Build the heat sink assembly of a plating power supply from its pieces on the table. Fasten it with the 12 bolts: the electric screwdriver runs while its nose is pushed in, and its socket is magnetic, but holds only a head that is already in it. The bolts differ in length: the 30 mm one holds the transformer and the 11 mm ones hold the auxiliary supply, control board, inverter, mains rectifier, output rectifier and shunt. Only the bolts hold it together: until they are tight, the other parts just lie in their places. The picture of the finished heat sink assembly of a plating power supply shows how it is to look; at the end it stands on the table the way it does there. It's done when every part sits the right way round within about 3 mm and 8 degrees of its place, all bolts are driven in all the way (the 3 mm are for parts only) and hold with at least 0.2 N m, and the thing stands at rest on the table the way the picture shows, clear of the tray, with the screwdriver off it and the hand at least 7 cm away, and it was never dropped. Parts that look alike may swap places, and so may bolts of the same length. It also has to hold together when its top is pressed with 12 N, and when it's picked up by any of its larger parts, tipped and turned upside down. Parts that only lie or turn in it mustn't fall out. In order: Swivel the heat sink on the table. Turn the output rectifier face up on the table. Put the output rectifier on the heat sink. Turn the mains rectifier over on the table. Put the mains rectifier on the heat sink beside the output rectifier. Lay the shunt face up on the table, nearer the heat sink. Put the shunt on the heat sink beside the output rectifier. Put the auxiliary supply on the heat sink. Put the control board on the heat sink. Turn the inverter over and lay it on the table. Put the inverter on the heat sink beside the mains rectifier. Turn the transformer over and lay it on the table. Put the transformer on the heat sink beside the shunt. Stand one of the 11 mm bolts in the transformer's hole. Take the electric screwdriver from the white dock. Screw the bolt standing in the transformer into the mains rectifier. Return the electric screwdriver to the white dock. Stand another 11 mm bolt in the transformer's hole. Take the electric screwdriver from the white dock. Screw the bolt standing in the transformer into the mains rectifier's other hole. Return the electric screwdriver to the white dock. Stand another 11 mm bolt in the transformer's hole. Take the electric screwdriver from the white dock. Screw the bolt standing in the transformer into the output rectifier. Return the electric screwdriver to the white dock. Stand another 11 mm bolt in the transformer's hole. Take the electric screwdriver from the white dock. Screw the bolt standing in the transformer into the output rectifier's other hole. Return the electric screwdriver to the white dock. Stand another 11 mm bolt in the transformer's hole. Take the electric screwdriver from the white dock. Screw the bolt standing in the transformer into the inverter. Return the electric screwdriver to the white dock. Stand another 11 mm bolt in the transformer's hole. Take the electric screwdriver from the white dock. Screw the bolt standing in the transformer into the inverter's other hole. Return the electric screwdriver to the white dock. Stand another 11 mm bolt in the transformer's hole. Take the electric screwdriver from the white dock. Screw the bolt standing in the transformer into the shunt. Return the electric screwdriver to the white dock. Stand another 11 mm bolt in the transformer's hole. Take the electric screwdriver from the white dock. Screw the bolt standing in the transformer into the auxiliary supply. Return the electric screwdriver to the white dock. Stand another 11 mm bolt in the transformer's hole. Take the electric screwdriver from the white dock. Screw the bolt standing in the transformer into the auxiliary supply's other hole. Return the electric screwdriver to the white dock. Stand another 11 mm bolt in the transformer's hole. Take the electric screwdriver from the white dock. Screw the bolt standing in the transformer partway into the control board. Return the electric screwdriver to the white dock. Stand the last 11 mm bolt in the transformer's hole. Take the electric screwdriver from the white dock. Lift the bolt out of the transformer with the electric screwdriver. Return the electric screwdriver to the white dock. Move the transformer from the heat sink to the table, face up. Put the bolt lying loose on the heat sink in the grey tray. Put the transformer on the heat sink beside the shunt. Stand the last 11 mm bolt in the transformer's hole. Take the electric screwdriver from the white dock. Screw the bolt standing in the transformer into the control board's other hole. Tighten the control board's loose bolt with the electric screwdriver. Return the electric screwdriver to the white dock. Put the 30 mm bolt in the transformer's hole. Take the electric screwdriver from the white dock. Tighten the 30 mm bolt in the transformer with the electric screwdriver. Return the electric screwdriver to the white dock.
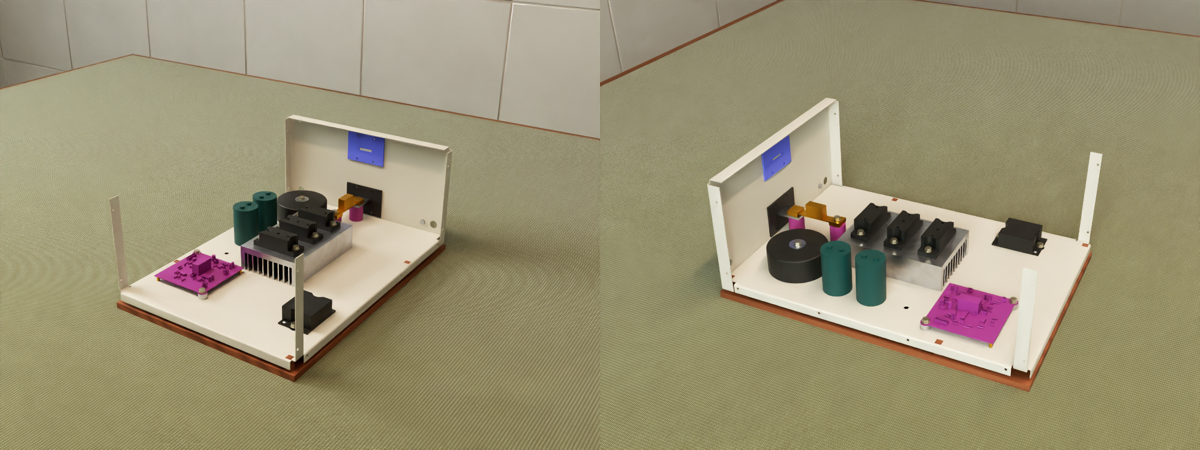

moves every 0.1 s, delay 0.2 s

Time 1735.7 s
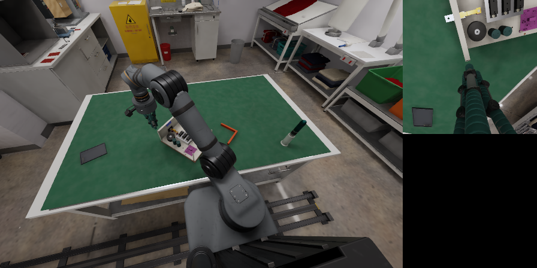C553 R434648378500600499600500494009e475561340

B500485500
hold
hold
hold
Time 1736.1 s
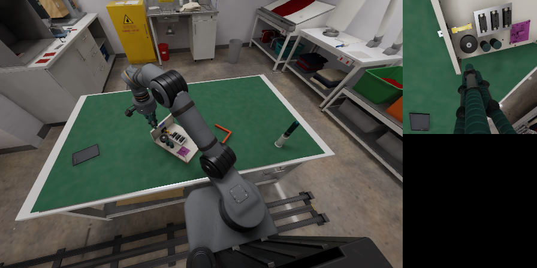C553 R434648378500600499600500494009e477561341

hold
hold
hold
hold
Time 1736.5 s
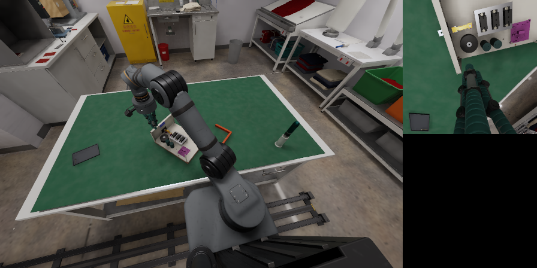C553 R435648378500600499600500494009e478561341

hold
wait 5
R500500499501500499500
R501500498504500497500
R501500496509500494500
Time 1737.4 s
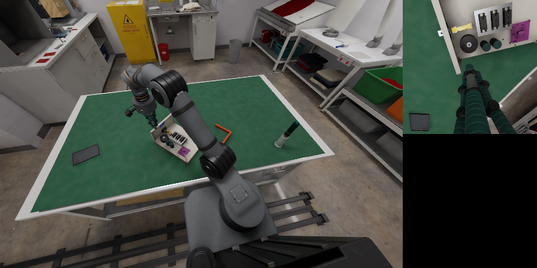C553 R435648378500600500600500494009e478561341

R501500494515500490500
R501499493522500486500
R501499494527500482500
R501498497530500480500
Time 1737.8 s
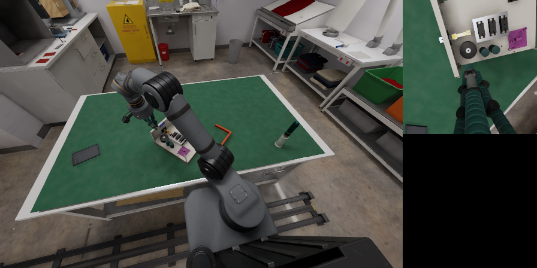C553 R435648376512598516599489493009e474559334

R503498501530500480500
R505501505527500482500
R506508508522500486500
R506516508516500490500
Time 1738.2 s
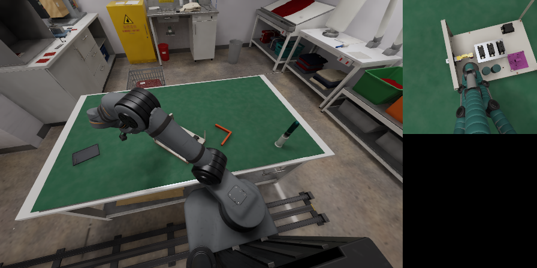C553 R437648376536576554593467484009e460562320

R505523506509500494500
R504527505505500497500
R504529506503500498500
R504528506
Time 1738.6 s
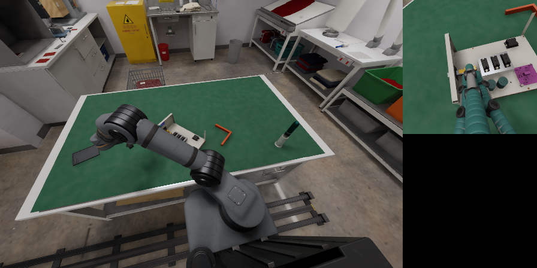C553 R439655379545558568588459476009e449573316

R503525504501499499500
R503519502
R501513501
R501508501500500500500
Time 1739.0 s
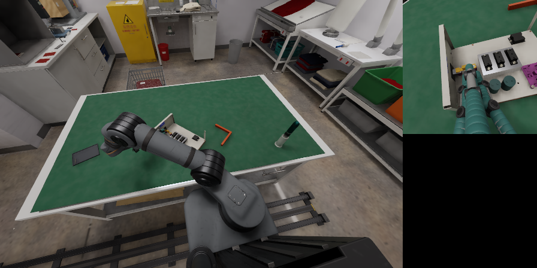C553 R441667381547555570587458475009e445582318

hold
hold
hold
hold
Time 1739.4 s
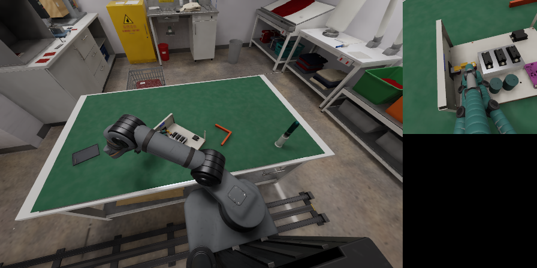C553 R441670381547554570587458475009e444585319

hold
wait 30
R500501500501500500500
R499502500502500499500
R499503500504500498500
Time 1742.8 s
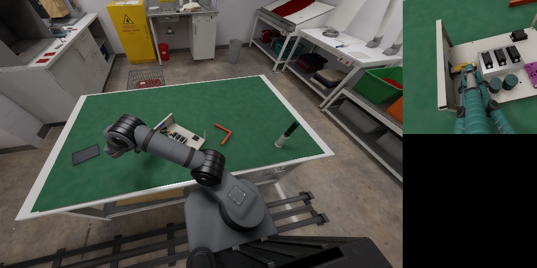C553 R441670381546555570587458475009e444585319

R499503499505500497500
R498503499505500496500
R498503499505500496500
R499504499505499497500
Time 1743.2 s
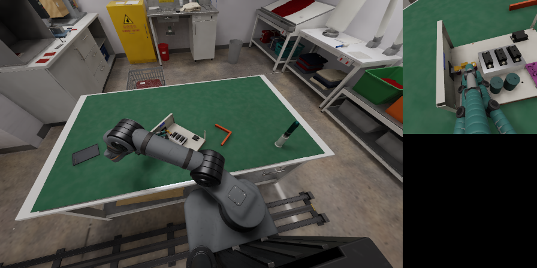C553 R441671381548549573586457472009e441589318

R499504499506499497500
R499504499506500496500
R498504499505500496500
R498504499504499497500
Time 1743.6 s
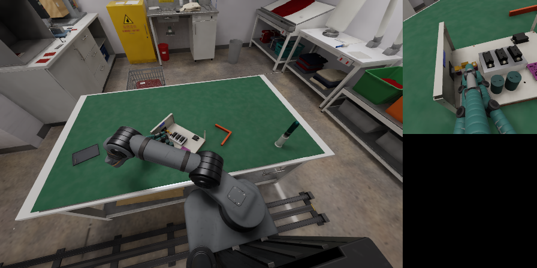C553 R440673381550540577583454469009e438595315

R499504499504500498500
R499503499
R499503500
R500502500
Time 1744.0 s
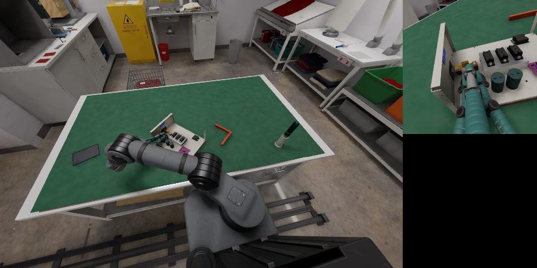C553 R439674380552533579581453466009e436603314

hold
R500501500
hold
R500501500
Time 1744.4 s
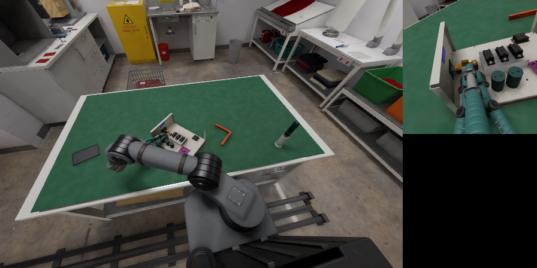C553 R439675380552533579581453466009e435604313

R500501500
R500502500
hold
R500501500
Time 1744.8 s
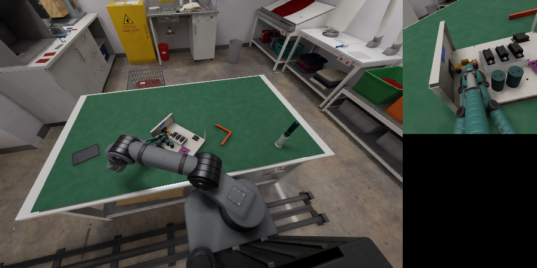C553 R439675380552533579581453466009e435604313

R500501500
R500501500
R500501500
R500501500
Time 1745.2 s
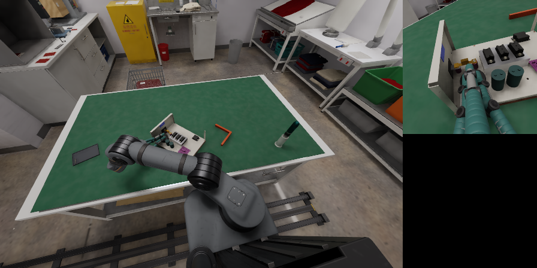C553 R439676380552533579581453466009e435605313

hold
hold
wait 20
R500500500500500500505
hold
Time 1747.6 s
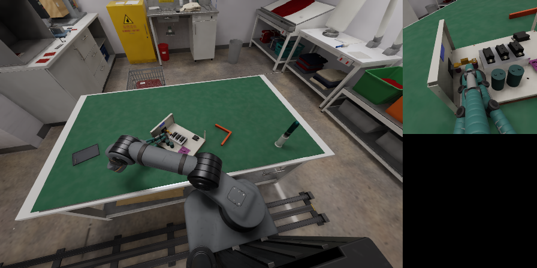C553 R439676380552533579581453466009e435605314

hold
hold
hold
R500500500
